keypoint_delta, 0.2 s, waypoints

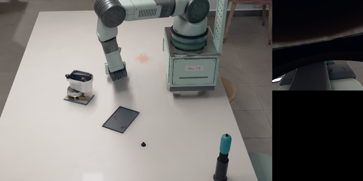R -115 1071 1744, -12 41 90, -99 0 -14, 34. Camera 1091, 0 57 82, 100 1 0

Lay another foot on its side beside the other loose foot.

R500502500
